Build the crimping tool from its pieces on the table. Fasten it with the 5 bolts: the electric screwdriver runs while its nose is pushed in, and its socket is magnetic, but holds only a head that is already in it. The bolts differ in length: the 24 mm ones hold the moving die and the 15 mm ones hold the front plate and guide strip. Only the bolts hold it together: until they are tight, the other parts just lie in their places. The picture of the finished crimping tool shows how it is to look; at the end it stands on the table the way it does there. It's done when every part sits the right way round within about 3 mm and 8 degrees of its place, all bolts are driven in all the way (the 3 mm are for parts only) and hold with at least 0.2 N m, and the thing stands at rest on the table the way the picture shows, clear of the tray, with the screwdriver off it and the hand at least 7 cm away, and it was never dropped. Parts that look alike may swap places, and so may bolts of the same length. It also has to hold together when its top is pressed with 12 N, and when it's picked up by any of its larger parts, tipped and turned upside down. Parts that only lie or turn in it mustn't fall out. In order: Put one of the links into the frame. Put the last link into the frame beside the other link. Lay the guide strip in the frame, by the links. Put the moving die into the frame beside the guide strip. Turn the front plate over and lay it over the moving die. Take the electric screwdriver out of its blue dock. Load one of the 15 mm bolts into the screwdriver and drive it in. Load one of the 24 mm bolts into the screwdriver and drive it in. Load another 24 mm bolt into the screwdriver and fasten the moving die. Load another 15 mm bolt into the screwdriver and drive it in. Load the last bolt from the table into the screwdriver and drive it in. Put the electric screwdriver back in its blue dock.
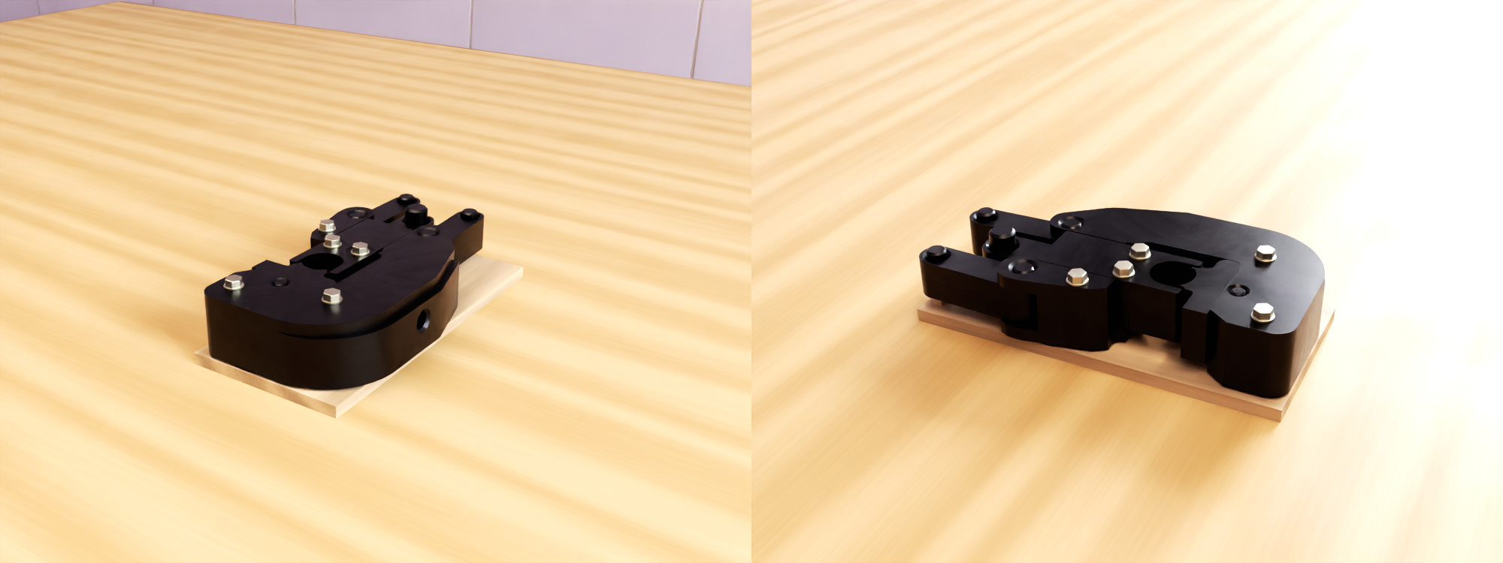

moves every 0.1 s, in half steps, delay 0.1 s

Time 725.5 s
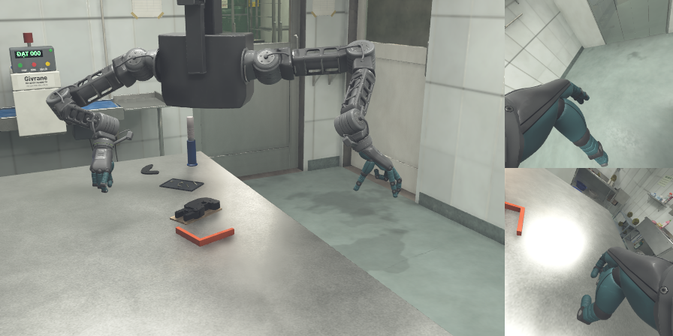C517 R383645663500600500500500400023t517520607i517573608m507544574r490540566e323590753 L595638632492600502404492528096t515512623i523395624m506393625r490459566e597548720

B468537419
B466535419
B464532420
B464528423
B464525426
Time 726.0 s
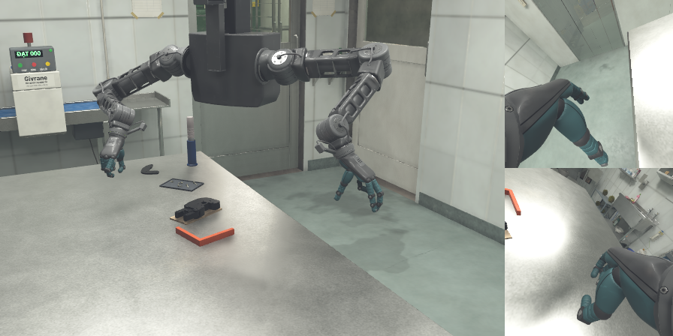C517 R382645702500600501470500405023t517520607i517573608m507544574r490540566e352590806 L574639609493600504417492555096t515512623i523395624m506393625r490459566e603548691

B465521430
R500500500 B467517435
B470514441
B474511448
B478508456
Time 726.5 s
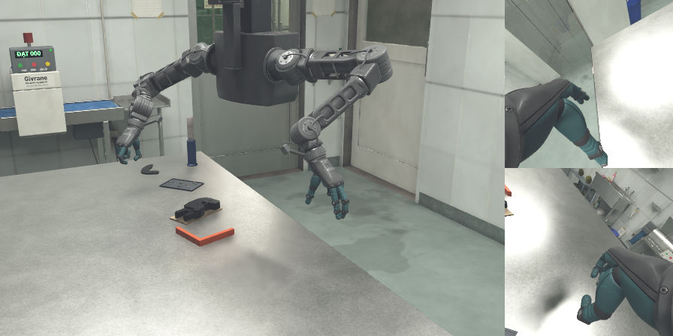C517 R387645739500600501447501415023t517520607i517573608m507544574r490540566e386590847 L550639601495600506433492574096t515512623i523395624m506393625r490459566e598548672

B481506464
B485504472
B490502481
B495501490
hold
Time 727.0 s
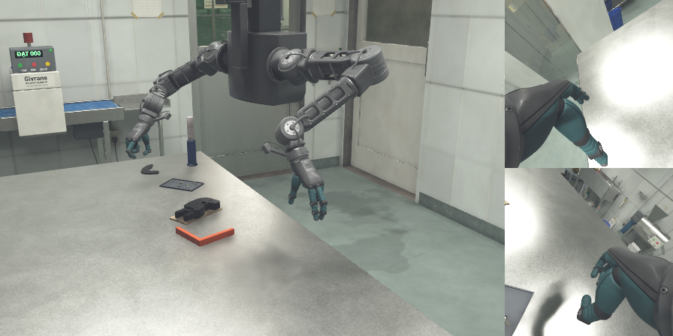C517 R391645756500600501438501422023t517520607i517573608m507544574r490540566e405590867 L537639601495600506442492581096t515512623i523395624m506393625r490459566e592548665

hold
hold
hold
hold
hold
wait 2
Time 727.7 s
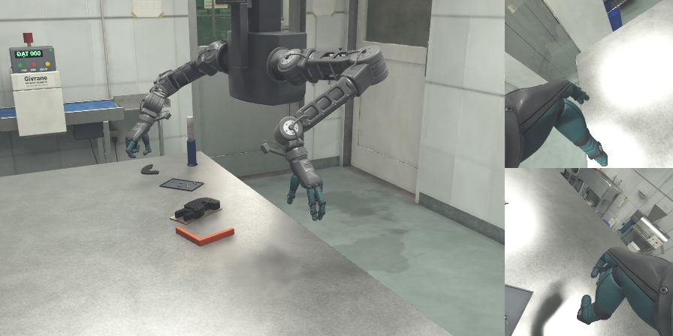C517 R391645756500600501438501422023t517520607i517573608m507544574r490540566e405590866 L537639600495600506442492581096t515512623i523395624m506393625r490459566e592548665

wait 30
R499504504503498500500t500499500i500501500
R498508511507492501500
R496514520514484502500t500498500i500502500
R495520527520478501500
R495524530526474501500t499498500i499502500
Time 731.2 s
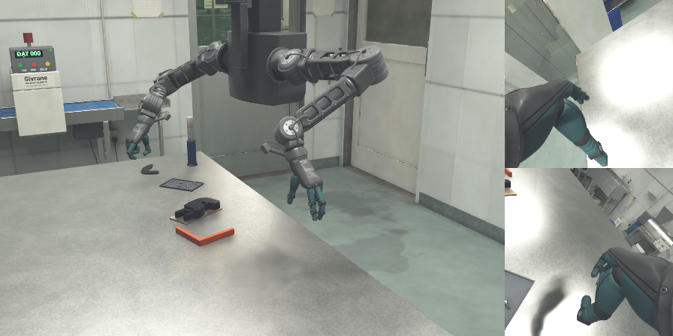C517 R390648760499600508445506417025t517519607i517575608m507544574r490540566e405589867 L537639600495600506442492581096t515512623i523395624m506393625r490459566e592548665

R494526532526472501500
R494522532524472500500t500499500
R492520533523472498500
R495518530523470498500
R496516531521468497500
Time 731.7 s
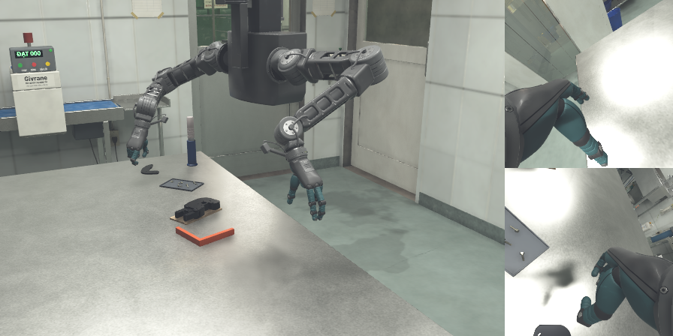C517 R388654769494595530468526409027t516518607i516576608m507544574r490540566e403587867 L537639600495600506442492581096t515512623i523395624m506393625r490459566e592548665

R496512531520468496500
R494508534518468495500
R495506533518468492500
R495506530518468492500
R496504526515466492500
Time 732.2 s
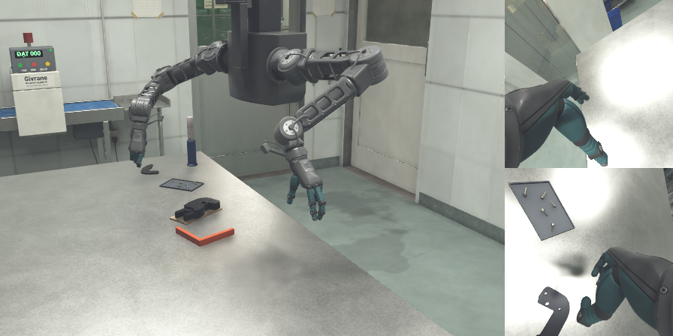C517 R387656779487589544498544410027t516518607i516576608m507544574r490540566e402585867 L537639601495600506442492581096t515512623i523395624m506393625r490459566e592548665

R499502526514466491500
R498502527512466489500
R498502527509466489500
R499500526508466488500
R500498524506466487500
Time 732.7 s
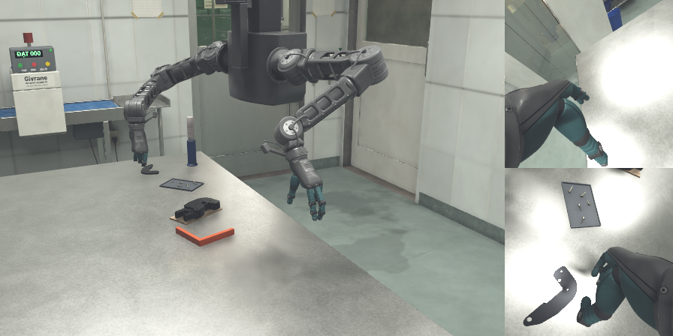C517 R386657786480586548531552420027t516518607i516576608m507544574r490540566e402583867 L537639600495600506442492581096t515512623i523395624m506393625r490459566e592548665

R499498523506466487500
R497502521505466486500
R497504519503466484500
R497504519500466484500
R498504517498466485500
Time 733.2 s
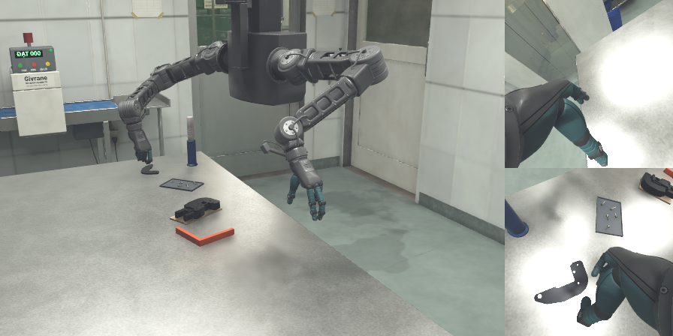C517 R386657792477587543565547440027t516518607i516576608m507544574r490540566e401582867 L537639600495600506442492581096t515512623i523395624m506393625r490459566e592548665

R498504517498468485500
R500506516496468483500
R501506514495468482500
R502506513492468482500
R501506511490468484500
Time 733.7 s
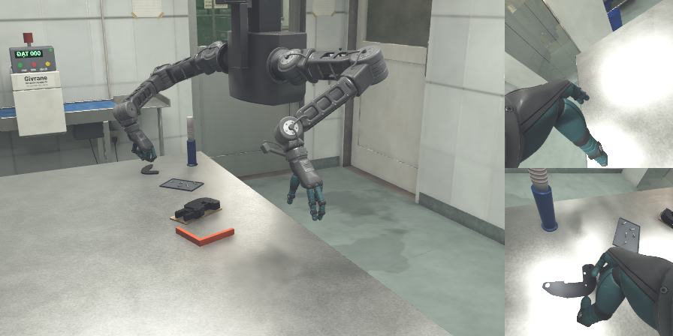C517 R386659796480593531587532461027t516518607i516576608m507544574r490540566e402582867 L537639600495600506442492581096t515512623i523395624m506393625r490459566e592548665

R501504511489470482500
R502504507487470481500
R502506507486470483500
R502506507485472484500e497498497
R502504504483474483500
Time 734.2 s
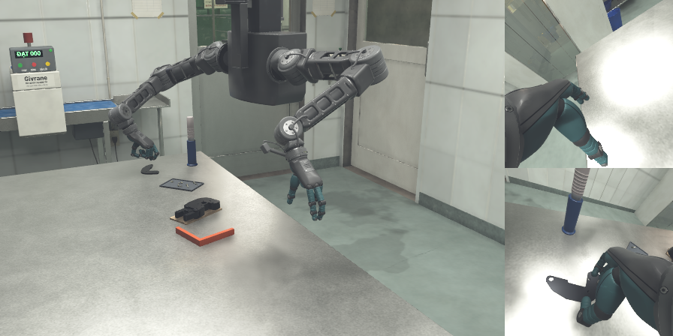C517 R387660798488598516597514483027t516518607i516576608m507544574r490540566e402583867 L537639600495600506442492581096t515512623i523395624m506393625r490459566e592548665

R500500503482474484500
R502500501483478486500
R502500501488484489500
R500500500494490495500
hold
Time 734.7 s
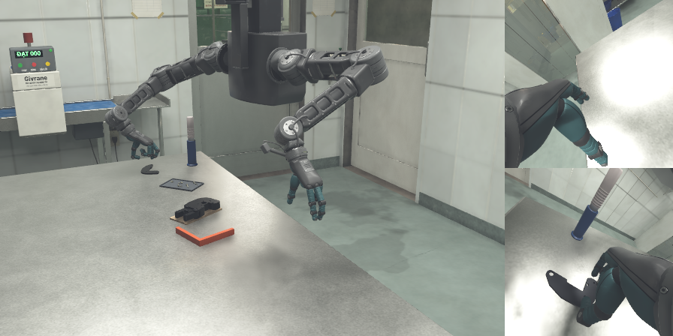C517 R387661798499600501600501501027t516518607i516576608m507544574r490540566e402583867 L537639600495600506442492581096t515512623i523395624m506393625r490459566e592548665

hold
hold
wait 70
R501510508
R497526521
R495540530498500499500
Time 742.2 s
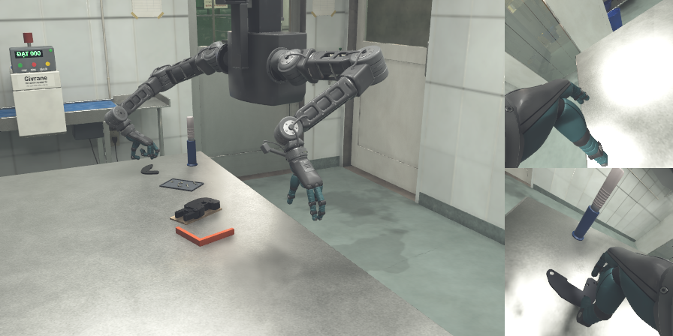C517 R387661798499600501600501502027t516518607i516576608m507544574r490540566e402583867 L537639600495600506442492581096t515512623i523395624m506393625r490459566e592548665

R492550533
R495550527
R498538514
R499522504
R500508500
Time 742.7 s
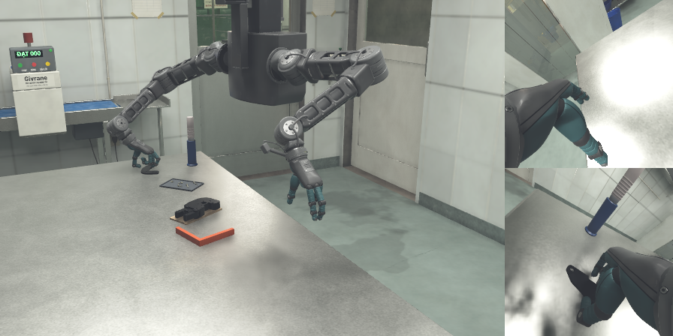C517 R386673805500600500600500502027t516518607i516576608m507544574r490540566e403586867 L537639600495600506442492581096t515512623i523395624m506393625r490459566e592548665

R500502500
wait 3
Ri500501500
R500502500
hold
R500504500t499500500
Rt499499500
R500502500i500500501
Rt500501500i500497501
Rt500503500i500497500
R500502500t501508498i501493498m500500497r500500497
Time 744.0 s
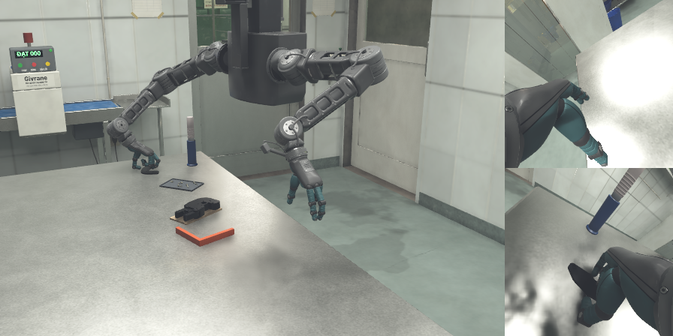C517 R386674805500600500600500502027t516518607i516576607m507544574r490540566e403587867 L537639600495600506442492581096t515512623i523395624m506393625r490459566e592548665

R500500500t501512497i501490497
Ri501491498m500500497r500500497
Rt501508499i501493499m500500497r500500497
Rt501508498m500500497
R500502500t501507498m500500497r500500497
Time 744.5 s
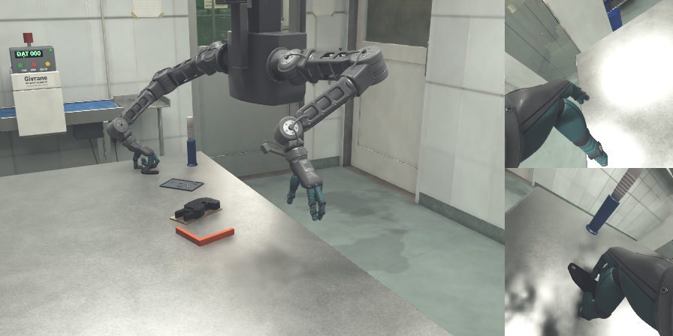C517 R386674805500600500600500502016t517526606i517570606m507544570r490540562e403587867 L537639600495600506442492581096t515512623i523395624m506393625r490459566e592548665

Rm500500497r500501497
Rt501509497i502491497m500500497
Rm500500497r500501497
R502502501t501510497i502490497m500500497r500501498
Rm500501498
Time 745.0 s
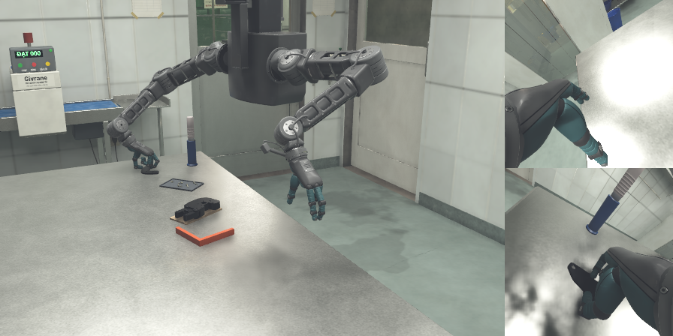C517 R386674805500600500600500502016t517526606i518570607m507544565r490541557e403587867 L537639600495600506442492581096t515512623i523395624m506393625r490459566e592548665

Rm500501498r500501499
Rt500511496r500501499
Ri501490496r500501499
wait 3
Re526544504
hold
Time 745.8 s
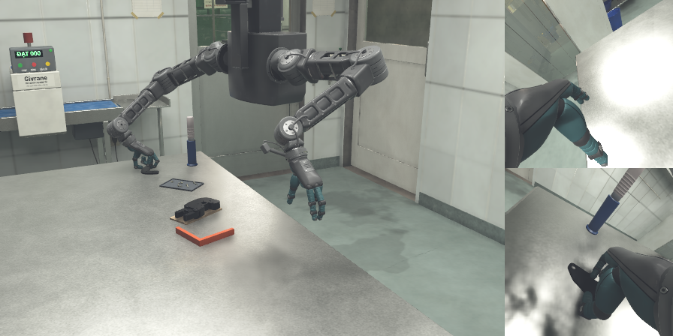C517 R386674805500600500600500502016t517526606i517569607m507545563r490543556e403587867 L537639600495600506442492581096t515512623i523395624m506393625r490459566e592548665

R503502503
hold
R502500501504500498500
R500494500511500499500
R501488498516504500500t502511496i502490496
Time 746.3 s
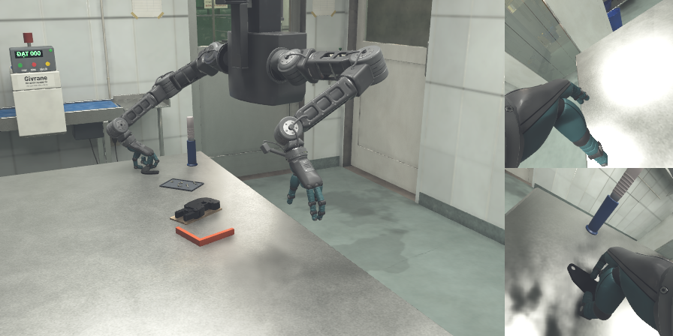C517 R386674805501600502600499502016t516526606i517569607m507545563r490543556e406592867 L537639600495600506442492581096t515512623i523395624m506393625r490459566e592548665

R500484494520512499500
R500482494521518497500
R497482495518526497500
R497484495517532496500
R498486493517532496500
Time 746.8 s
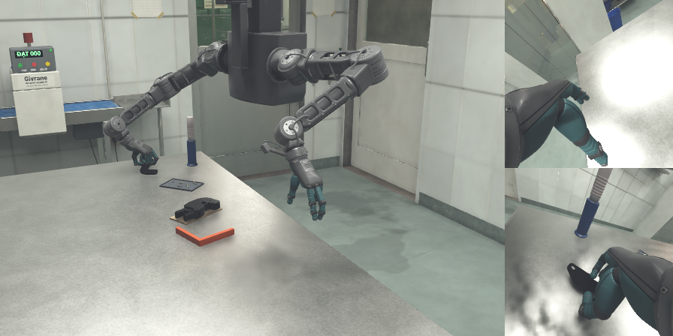C517 R386670805504598519599499485016t517526606i518569607m507545563r490543556e405593864 L537639600495600506442492581096t515512623i523395624m506393625r490459566e592548665

R499488492517532496500
R498488493517532496500
R498486496515534495500
R497486495514534493500
R498486493514532491500
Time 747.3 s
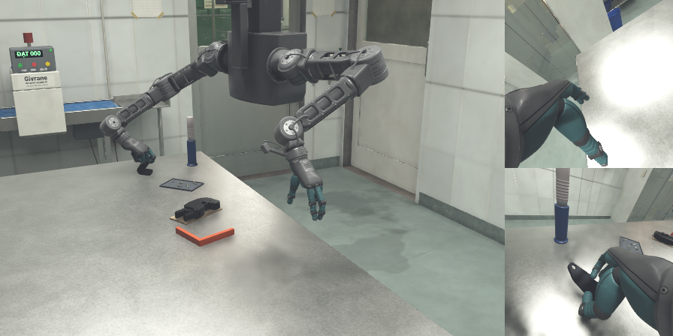C517 R386666803517594531589499455016t517526606i518569607m507545563r490543556e405594863 L537639600495600506442492581096t515512623i523395624m506393625r490459566e592548665

R498488490514532491500
R498488490512532489500
R499490492512532489500
R498490493513532488500
R498490493513534488500
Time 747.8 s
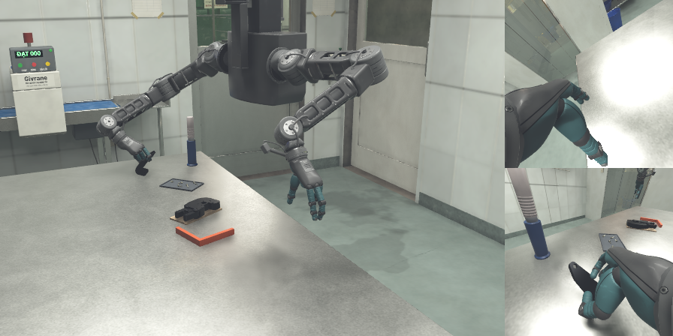C517 R387663801536587535572498430015t517526606i518569607m507545563r490543556e405594862 L537639600495600506442492581096t515512623i523395624m506393625r490459566e592548665

R498490493512534489500
R498490493511532488500
R497492492508532485500
R497492492506532484500
R495494490505532486500
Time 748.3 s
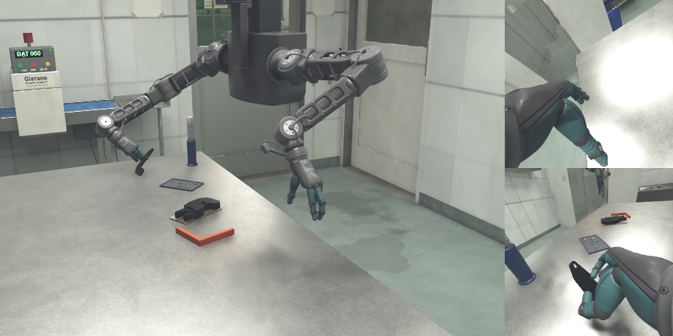C517 R387660798559576527544498410015t517526606i518569607m507545563r490543556e406595863 L537639600495600506442492581096t515512623i523395624m506393625r490459566e592548665

R495494490505532486500e504494511
R498494490506534484500
R498492490506534484500
R499492492505532483500
R499492492504530480500
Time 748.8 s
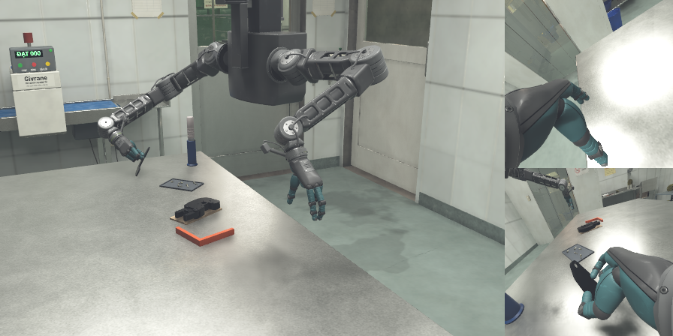C517 R387658795575565510514499401016t518526606i518569607m507545563r490543556e408594867 L537639600495600506442492581096t515512623i523395624m506393625r490459566e592548665

R499494486504524477500
R500496479504512474500
R500494473501504472500
R498492475501502472500t500511496
R500484482501500477500
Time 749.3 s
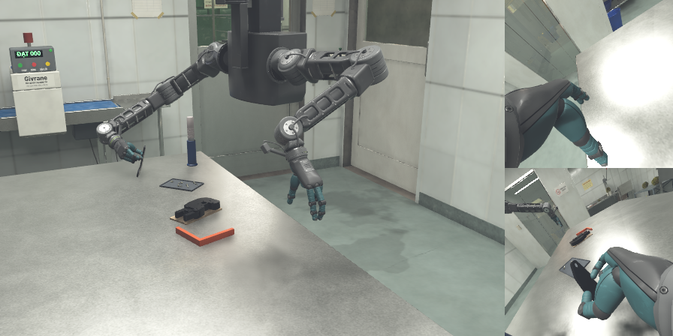C517 R388656790589546502502500400016t518526606i517569607m507545563r490543556e408598863 L537639600495600506442492581096t515512623i523395624m506393625r490459566e592548665

R502470491499500489500
R501460498
R499462502500500500500
R497472500
R498486499
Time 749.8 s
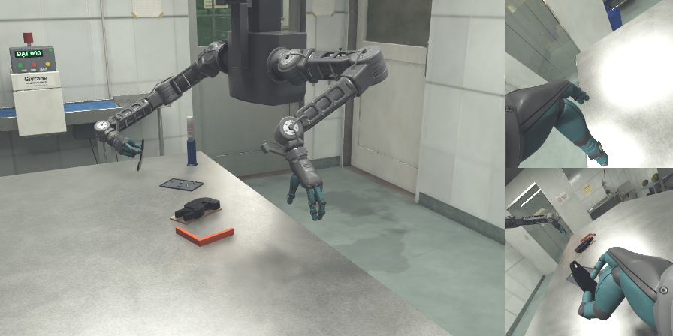C517 R388647788592539502502500400015t517526606i517569607m507545563r490543556e407598862 L537639601495600506442492581096t515512623i523395624m506393625r490459566e592548665

hold
hold
hold
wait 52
Li499500500m500509500
Li496500500m499530494
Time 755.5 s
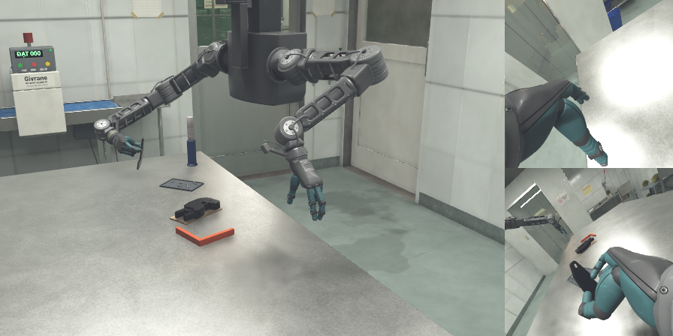C517 R388646788592539502502500400015t517526606i517569607m507545563r490543556e407598862 L537639600495600506442492581096t515512623i523395624m506393625r490459566e592548665

Li493500500m499553474
Li493500499m500551454
Lm501530458
Lm501509480
Lm501502493
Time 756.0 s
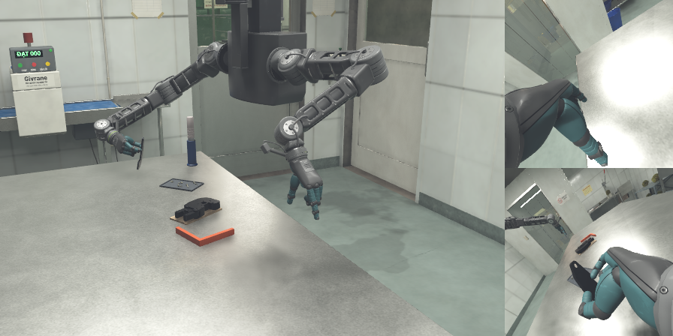C517 R388646788592539502502500400015t517526606i517569607m507545563r490543556e407598862 L537639600495600506442492581072t515512623i515395624m506455583r490459566e592548665

Lm500500496
hold
hold
hold
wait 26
L497502503501504498500t500489501i500517500
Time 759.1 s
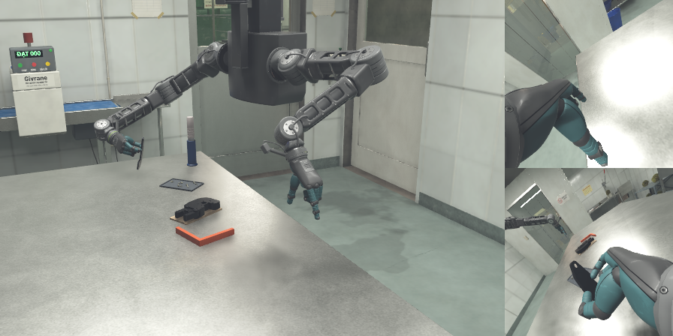C517 R388646788592539502502500400015t517526606i517569607m507545563r490543556e407598862 L537639600495600506442492581072t515512623i515394623m506456574r490459566e592548665

R501498498 L491508508501510498500i500519497
R503498497501500498500 L478514516503520497500t500487500i500517492
R504498498 L467518519505528494500t500490496i501513484
R505498497498498499500 L461522524507532492500t500489490i501509487
R505498497498498499500 L459526525507534492500t501488484i501503493
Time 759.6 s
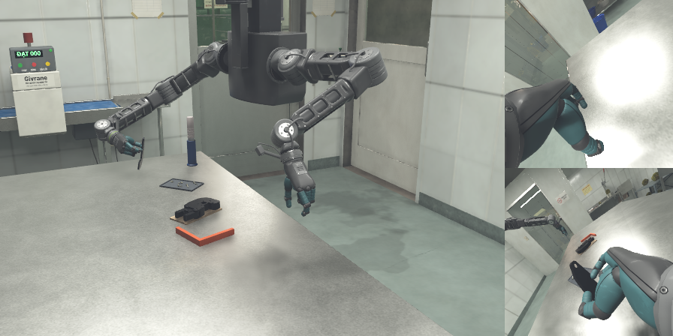C517 R389646788592538503503501400015t517526606i517569607m507545563r490543556e407598862 L531642605501599510459491591038t515493620i516422609m506456574r490459566e591550663

R505496497501498498500 L459528525505536494500t501490486i500501498
R507496498501498498500 L459526525505536494500t500496499i501505499
R508496497500498497500 L459526528505536494500t499493502i501510497m500500497r500500497
R508498497500498497500 L461524527505534494500t500490501i502511497
R510496495503498497500i502489495 L461524530505534494500t500492497i501506499m500500497r500500497
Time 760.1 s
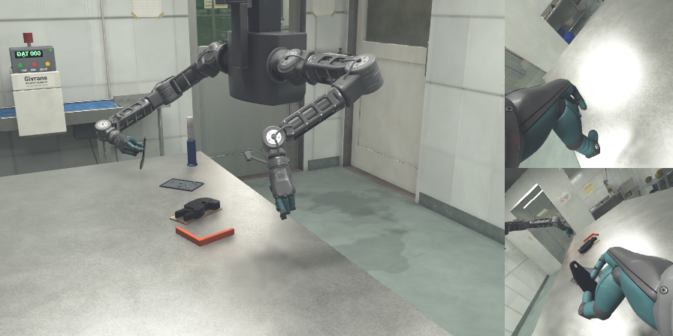C517 R391645787593536504504501400015t517526606i517569607m507545563r490543556e407598862 L521649612511599513488488599024t516481612i517430606m506456572r490459564e588554661

R511496494503498497500 L460520534505536494500t501504495i499492502m500500503r500500503
R511496494500498497500 L459520538504536495500
R511496496500498497500 L460520537504536495500t500506498m500500503
R512496495501498496500e496496499 L461520538504536495500r500500501
R512496495501496496500 L463516539504536495500
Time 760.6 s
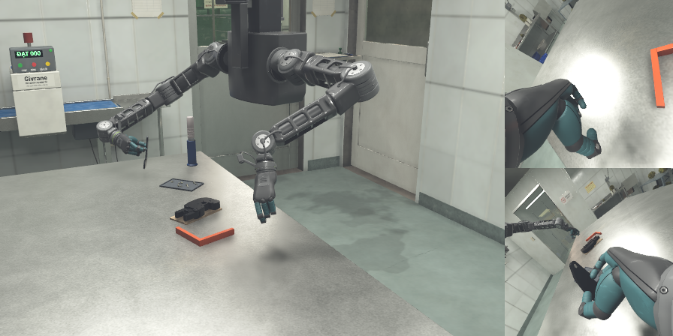C517 R394644785594533507506502400015t517526606i518569607m507545563r490543556e407598862 L511655621521597512521484596027t516483607i516424607m506456574r490459566e585559659

R512494492501496496500 L463514542503536497500
R512494492503496497500 L463510545503536497500
R514494493503498497500 L466508548503536497500
R512492495501498496500 L464504548501536498500
R512492495501496496500 L466502548501536498500
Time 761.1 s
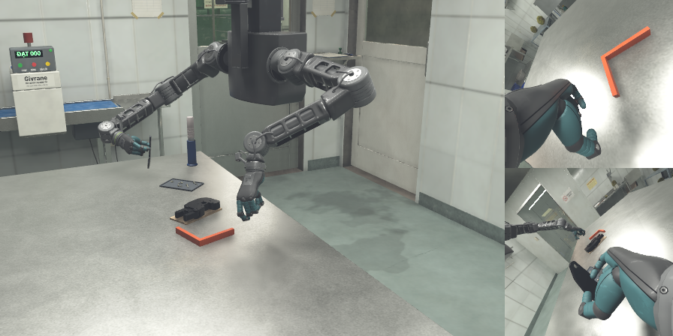C517 R398643784595530510509504401015t517526606i518569607m507545563r490543556e407598862 L502658633527596506552480583028t516483607i516424607m506456574r490459566e582563658

R514492493501496496500 L465502549501536498500
R514492493501496496500 L464502551501536498500
R514494493501498496500 L464500556500536500500
R514494493501498496500 L463498558500536500500
R515494495501496496500 L461498556499536502500
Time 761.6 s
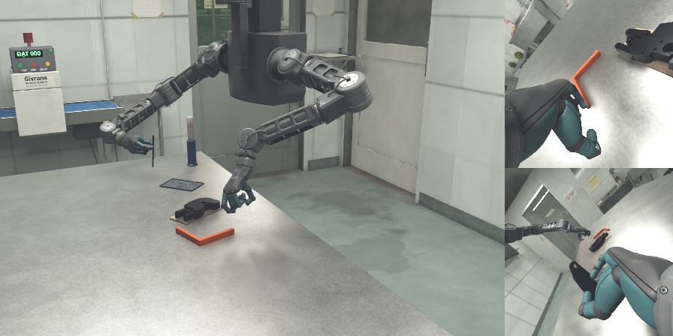C517 R402641782596525514513505401015t517526606i518569607m507545563r490543556e407599861 L491658649529596495579479558028t516483607i516424607m506456574r490459566e579567656

R515494495501496496500 L463496555499536502500
R514494493501498496500 L466494558499536502500
R514494493501498496500 L467492559499536504500
R514494493501496496500 L469494563499536504500
R514494493501496496500 L470496564496536505500
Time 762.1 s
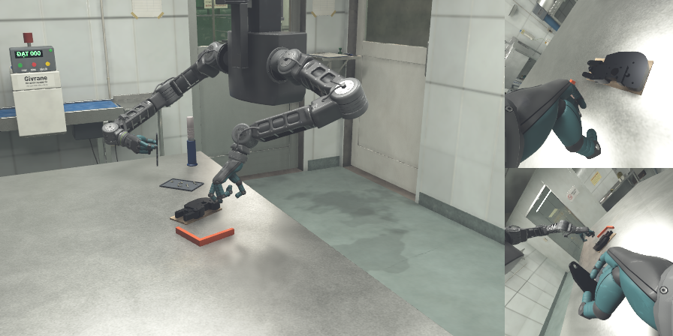C517 R406640781596521517516506401015t517526606i518569607m507545563r490543556e408599861 L482656663523596485593482532028t516483607i516424607m506456574r490459566e576571656

R515494492501496496500 L469498566496534505500e480518496
R517496493504496495500 L468502567496534507500
R515496495 L465504568495536509500
R515496495501498496500 L467506572495536509500
R515496495501496496500 L467504572495534509500
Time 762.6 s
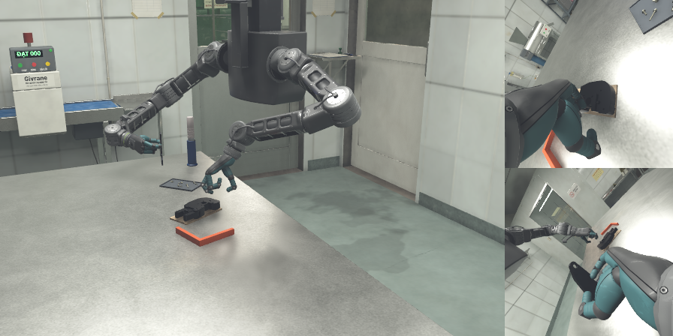C517 R411638779596517521520507402015t517526606i518569607m507545563r490543556e408600860 L472657683509596474599489496028t516483607i516424607m506456574r490459566e570580655

R517496493501496496500 L467504572494534510500
R515494492501498496500 L467506575492534512500e465540501
R515494495501498496500 L467508577492532512500
R514492496501496496500 L467508575491532513500
R512494495501496496500 L471508573491532513500
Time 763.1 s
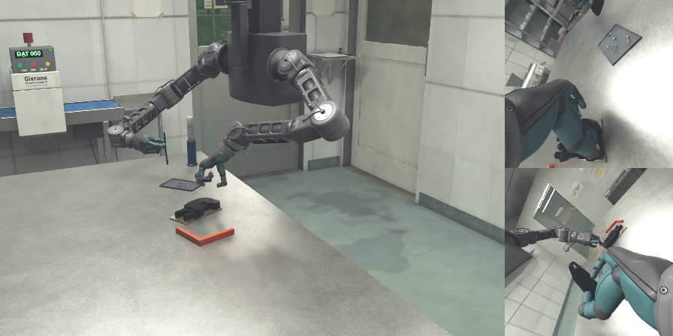C517 R415637777596513524523508403015t517526606i518569607m507545563r490543556e408602860 L463658701492594468595498469028t516483607i516424607m506456574r490459566e562589656

R514496493501496496500 L474510573490532515500
R515494492501498496500 L474506573490530518500
R515494492501498496500 L470500574490530518500
R514496493501496496500 L465496576489530519500
R511496494503496497500 L465496573487528521500e459536523
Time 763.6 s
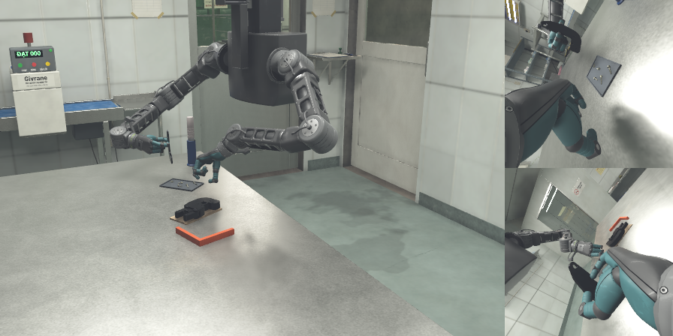C517 R419635776596508527526508404015t517526606i518569607m507545563r490543556e408603858 L455659721468588464581506442028t516483607i516424607m506456574r490459566e554600660

R510494495503498497500 L468494573487526521500
R511496496501498496500 L468488573486526522500
R513496498 L472486571486524522500
R511496496500498497500 L474482570485522524500
R508496497501498498500 L472476569483522525500
